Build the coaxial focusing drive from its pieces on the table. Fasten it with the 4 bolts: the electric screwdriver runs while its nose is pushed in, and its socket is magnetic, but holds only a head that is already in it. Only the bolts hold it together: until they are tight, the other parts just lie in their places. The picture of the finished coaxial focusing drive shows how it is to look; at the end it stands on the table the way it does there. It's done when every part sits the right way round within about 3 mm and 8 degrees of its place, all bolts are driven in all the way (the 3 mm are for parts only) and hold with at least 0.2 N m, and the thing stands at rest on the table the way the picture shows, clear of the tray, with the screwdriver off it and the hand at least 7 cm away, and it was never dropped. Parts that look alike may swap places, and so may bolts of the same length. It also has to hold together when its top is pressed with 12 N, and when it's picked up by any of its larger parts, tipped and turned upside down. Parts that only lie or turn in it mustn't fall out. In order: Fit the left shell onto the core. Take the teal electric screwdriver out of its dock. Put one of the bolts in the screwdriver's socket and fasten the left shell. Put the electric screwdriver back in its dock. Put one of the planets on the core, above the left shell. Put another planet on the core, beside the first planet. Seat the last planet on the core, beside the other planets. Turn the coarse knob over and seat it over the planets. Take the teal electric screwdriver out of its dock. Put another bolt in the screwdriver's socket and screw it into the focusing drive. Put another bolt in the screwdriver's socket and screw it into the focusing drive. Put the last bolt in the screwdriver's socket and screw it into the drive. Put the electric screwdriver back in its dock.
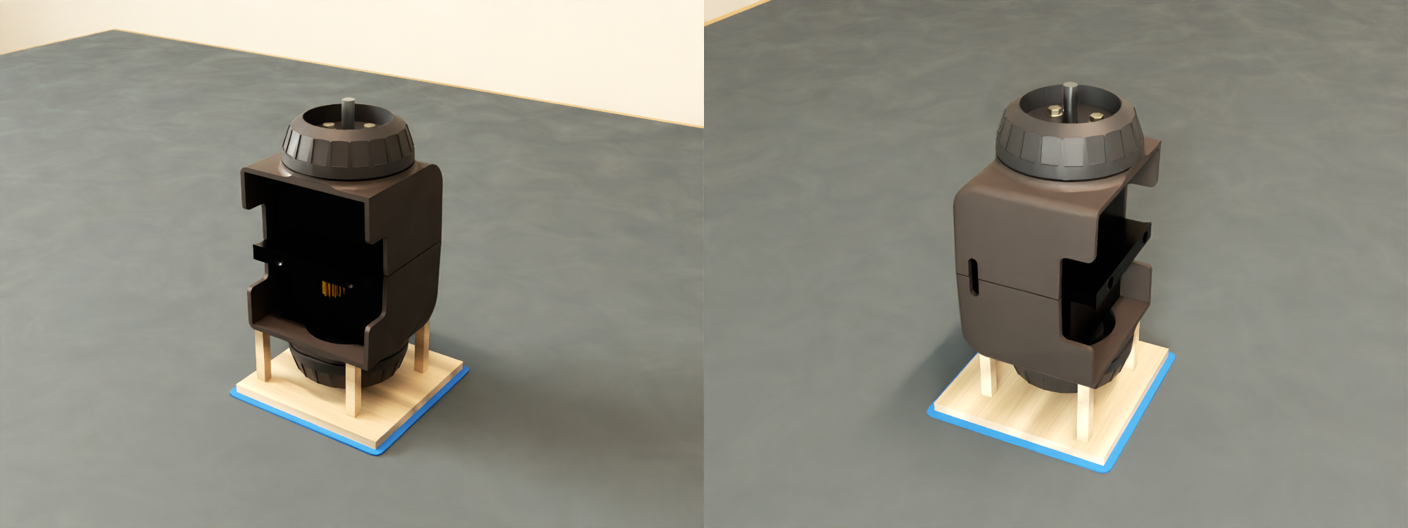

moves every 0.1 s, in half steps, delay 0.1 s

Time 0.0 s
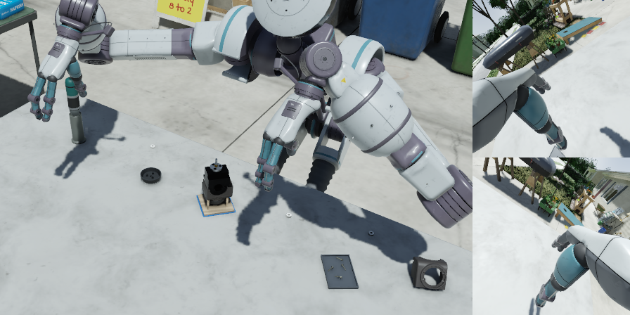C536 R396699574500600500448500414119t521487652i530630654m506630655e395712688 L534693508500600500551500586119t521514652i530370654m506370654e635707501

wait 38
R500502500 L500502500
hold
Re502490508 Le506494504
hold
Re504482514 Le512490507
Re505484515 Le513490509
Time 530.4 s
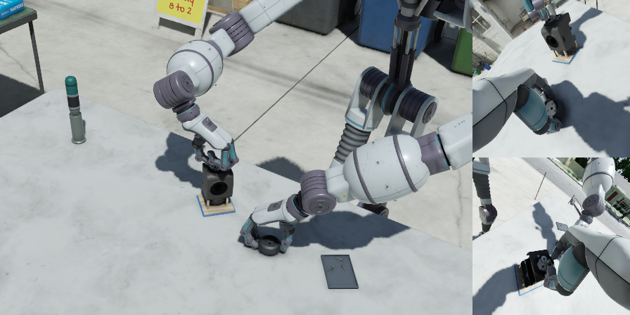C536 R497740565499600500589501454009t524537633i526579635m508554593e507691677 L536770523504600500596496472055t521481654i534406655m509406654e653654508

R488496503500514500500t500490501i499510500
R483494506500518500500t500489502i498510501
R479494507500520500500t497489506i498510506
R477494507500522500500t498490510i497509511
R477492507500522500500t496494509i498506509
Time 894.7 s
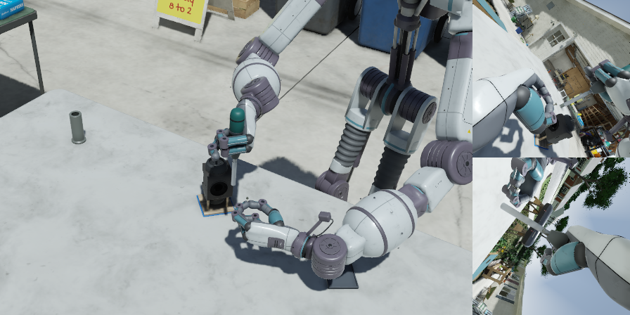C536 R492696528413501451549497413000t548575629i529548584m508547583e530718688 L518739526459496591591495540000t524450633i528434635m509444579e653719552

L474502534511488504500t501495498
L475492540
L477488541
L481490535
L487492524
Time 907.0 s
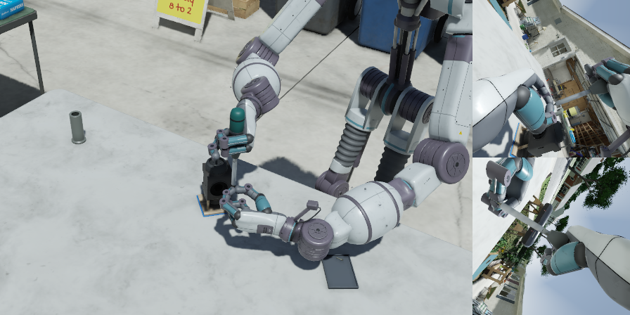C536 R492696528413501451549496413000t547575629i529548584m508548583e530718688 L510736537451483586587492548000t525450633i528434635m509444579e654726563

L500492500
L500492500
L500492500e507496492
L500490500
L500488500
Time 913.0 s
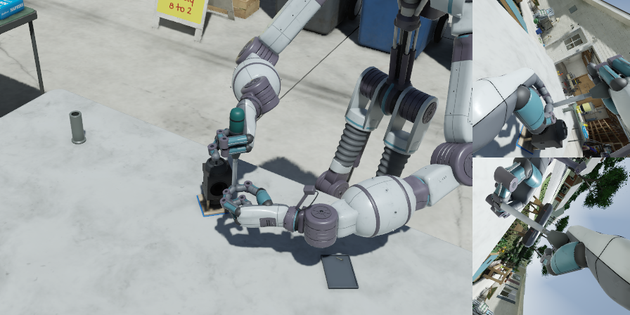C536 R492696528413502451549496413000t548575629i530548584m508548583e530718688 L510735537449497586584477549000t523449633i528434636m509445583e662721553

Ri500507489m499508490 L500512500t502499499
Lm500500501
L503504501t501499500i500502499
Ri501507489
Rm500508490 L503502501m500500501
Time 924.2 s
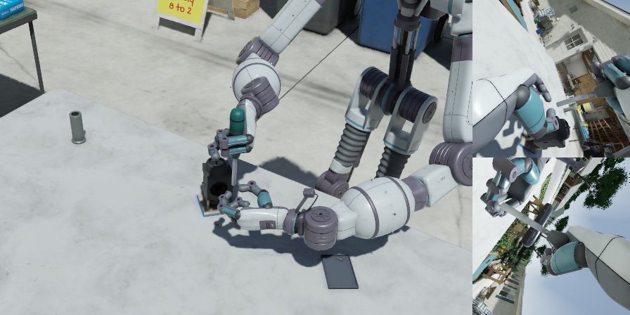C536 R492696528413501451549497413000t548575629i530548584m508547583e530718688 L510737537449497586584477549008t525462633i526421636m509446593e661721554

hold
Ri501507489m499508491
hold
hold
Rm500508490
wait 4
Li500501500
R500484500i501507489 L507504488t500499500
R500462500 L518510467t500496499i501504498m500500499
R490450520 L525518453497500499500t501491497i502509496m500500496e503488483
R475458551502502499500 L526522452491500495500t501487494i502512494
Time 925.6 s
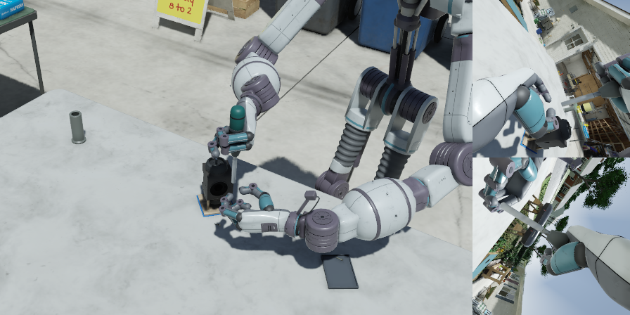C536 R492693528413501451549497413000t548575629i530548584m507548583e529716687 L512738534449497586584477549006t525461633i526423635m509446593e661721554

R462474575 L519522465481502491500m500500496
R455480583499504498500 L509512481470504488500t499505503i499494504m500500503
R451484585499504498500 L498504492465506486500i498492505m500500503
R451488585501504497500 L498506492464504484500
R455490583501504497500 L498508492466504483500m500500502
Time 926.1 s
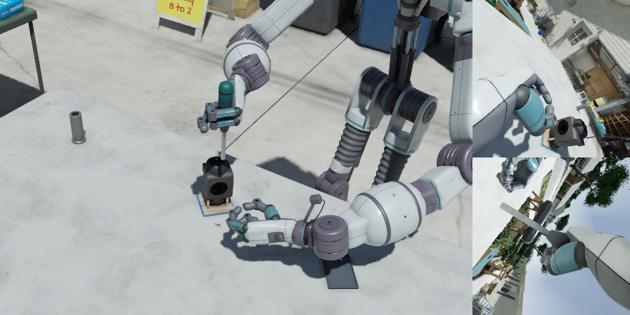C536 R483686545412500453547496412000t548575629i529548584m507548583e521712703 L516743526452516586584480551000t525456632i527427634m509446591e664715546

R454490581 L498508492466504483500
R454490581500504500500i500507489m501507489 L497506495465504486500t500501500
R451488585502506499500 L497506495465504486500
R453490584 L496508497464506484500e502460462
R450486583499504498500 L496508495464506484500
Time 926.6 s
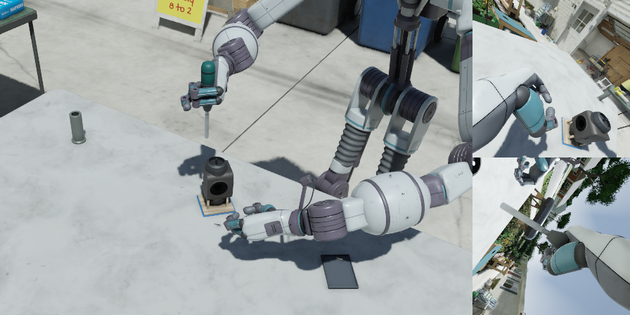C536 R472684566411501455545497411000t547575629i529548584m508547583e518706724 L515747524459547578583484553003t524459633i527425635m509446593e666707537

R456492571499504498500m500508490 L497508495464504484500
R466496555i501507489 L498510496464504484500
R480496533502502499500 L497506495465504486500
L497508495465506486500
R499500503 L496512497466504483500
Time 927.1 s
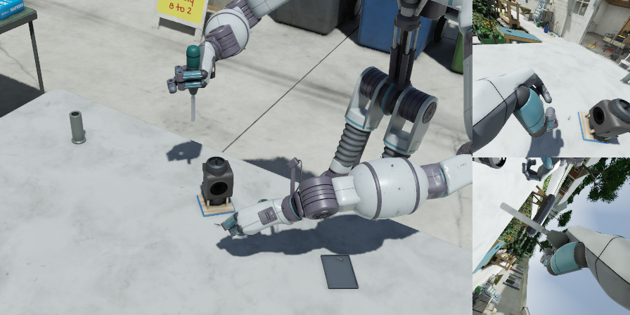C536 R462682582410501457543496410000t547575629i529548584m508547583e517699739 L515750522470574560584490554003t524459633i527425635m509446593e665699529

L495510498466504483500
L494510501464504484500
L494510501464506484500e476484491
L494512501464506484500
L495512498464504484500
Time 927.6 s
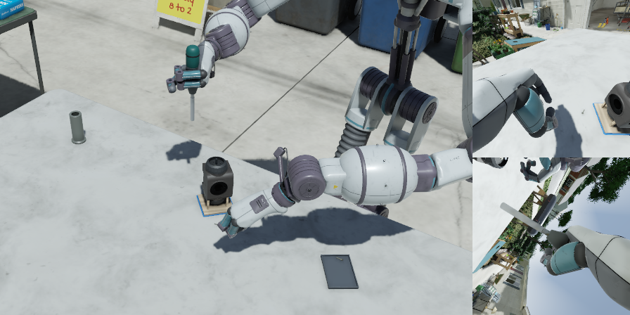C536 R462682582409501458542497409000t547575629i529548584m508547583e517699739 L514754521484592535585495553003t524459633i527425635m509446593e660695527

L496516500464504484500
L495514498465504486500
Ri501507489m500508490 L495508498469504486500
L497508499477504489500
L498504501485502492500
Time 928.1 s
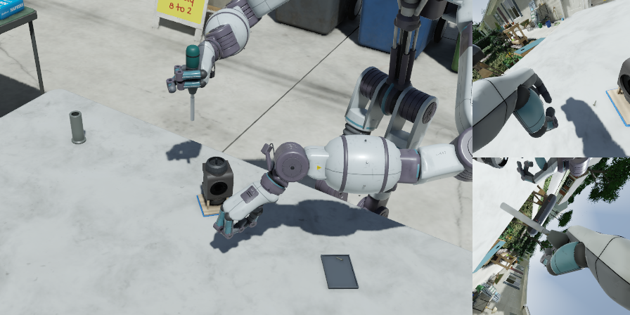C536 R462682582409501458542497409000t547575629i529548584m508548583e517699739 L514758519497600507586499551003t524459633i527425635m509446593e653694527

L500502500
L500498500497500499500
hold
hold
hold
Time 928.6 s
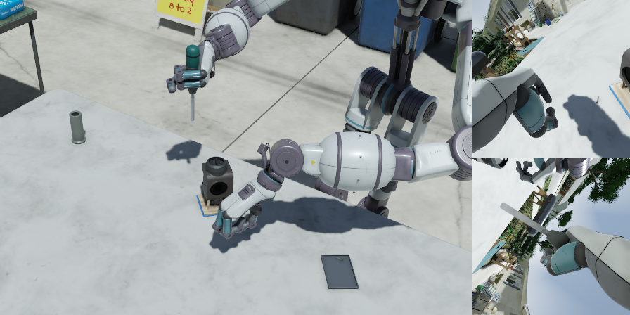C536 R462682582409501458542497409000t548575629i530548584m508547583e517699739 L514758518501600500587500550003t524459633i527425635m509446593e652694527

hold
hold
hold
Ri502507489
hold
hold
hold
Ri501507489m499508490
hold
hold
Rm500508490
hold
hold
hold
hold
hold
hold
Ri501508489
hold
hold
Rt499504498
hold
Rm500508490
hold
Ri501507489
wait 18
Ri500508489
L498502505500506500500t500503500i500496500
L494504511500514500500t500507500i499493500
Rm501508490 L489504518500524500500t500507500i499493500
Ri501507489 L485504525501532502500
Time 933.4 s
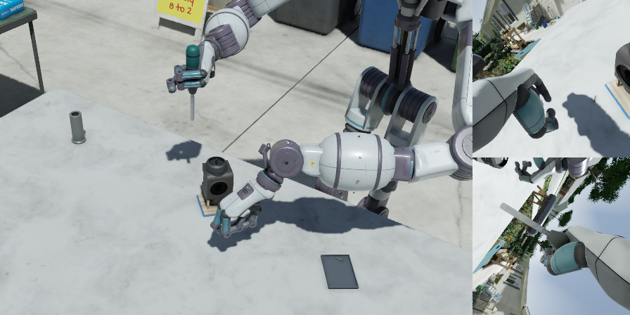C536 R462682582409501458542497409000t548575629i529548584m507548583e517699739 L513759520501600500590499544010t524463633i526420635m509446593e651694527

L483506530501536502500e489482490
L483510530500538500500
Rm500508490 L482508528500538500500
L482510528503538501500
L480510529503538501500
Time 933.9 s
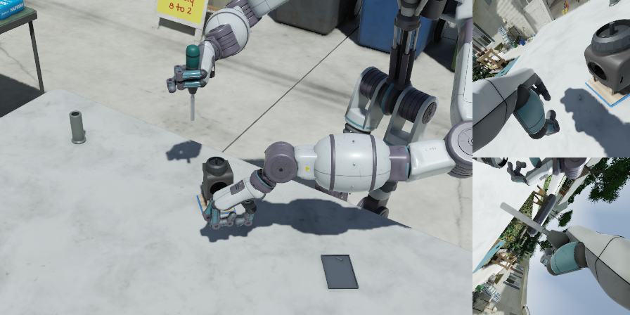C536 R462682582409501458542497409000t548575629i529548584m508548583e517699739 L508761527501600499599500514014t524466633i526417635m509446593e648690525

Ri501507489 L480506527501538502500
L482506528500538500500
L482506528502538499500
L483508530502536499500
L487514533502532499500
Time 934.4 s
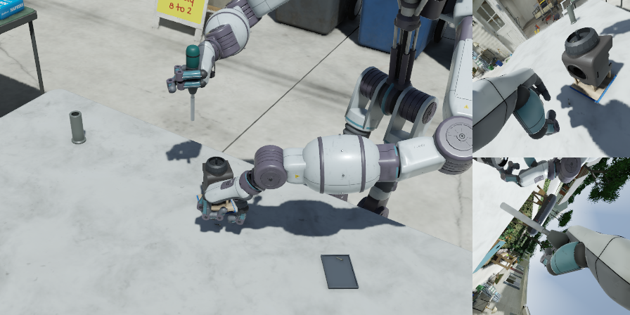C536 R462682582409501458542497409000t548575629i529548584m508548583e517699739 L503763534500600500598500480014t524466633i526417635m509446593e641687525

Rm500508490 L489520534500524500500e476502509
L491526533
L495530527
L496528524
L496516515
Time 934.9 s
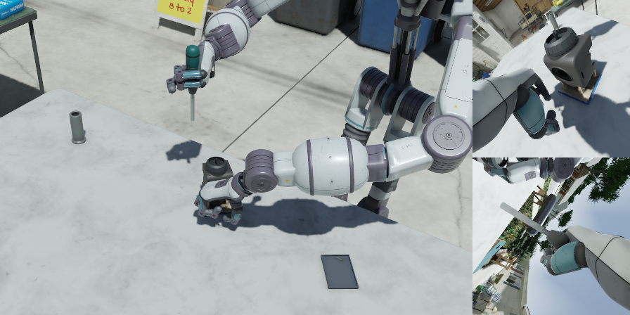C536 R462682582409501458542497409000t548575629i529548584m508548583e517699739 L501769542501600500594499467014t524466633i526417635m509446593e635689528

L497506508
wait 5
Ri502507489
hold
hold
Ri501507489m499508490
hold
hold
Rm500508490
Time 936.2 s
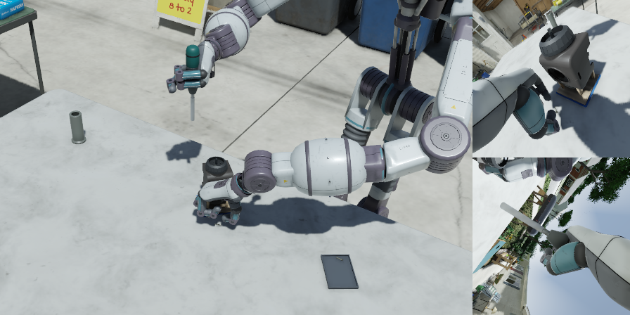C536 R462682582409501458542497409000t548575629i529548584m507548583e517699739 L501770543500600500594500467014t524466633i526417635m509446593e634690530

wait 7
Ri501507489
hold
hold
hold
hold
Rm500508490
hold
hold
hold
hold
Ri500507489
hold
hold
hold
Ri501507489
hold
hold
hold
hold
hold
hold
Ri501507489
hold
Rm501508490
hold
hold
Ri501507489m500508490
hold
L500502500500502500500
L500512500500504500500
L500522500500504500500
L500528500500504500500
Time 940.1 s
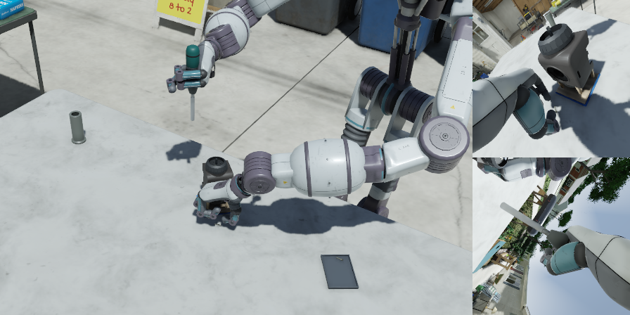C536 R462682582409501458542497409000t548575629i529548584m508548583e517699739 L501772543500600500594500466014t524466633i526417635m509446593e634690530

L498524501
L499516503
L500510500
L502506499
L502504499
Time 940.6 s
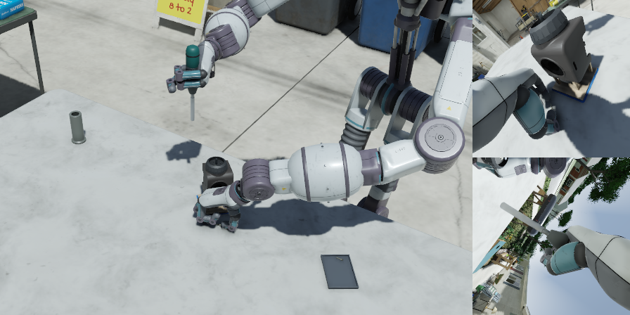C536 R462682582409501458542497409000t548575629i529548584m508548583e517699739 L500777544500600500593500464014t524466633i526417635m509446593e632692532

hold
Rm499508490
hold
hold
Rm500508490
hold
L500502500500500500500i500501501
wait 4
Lt500497500i500503500
L503500501t500495500i501505500
hold
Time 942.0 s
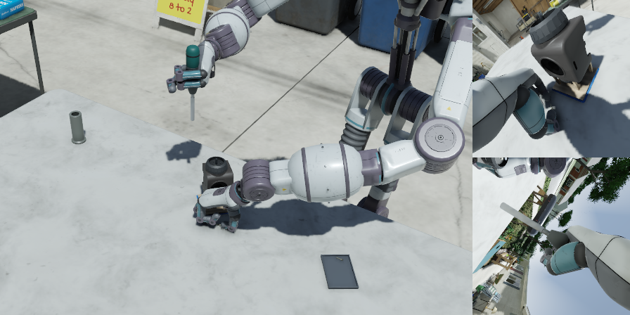C536 R462682582409501458542497409000t548575629i529548584m507548583e517699739 L500777544500600500593500464013t524466633i526418635m509446593e632693532

Ri502507489 Li501505500
Li500505500
Lt500499500i500505500
Ri501507489m500508490 Lt500498500i500505500
Lt500497500i501505500
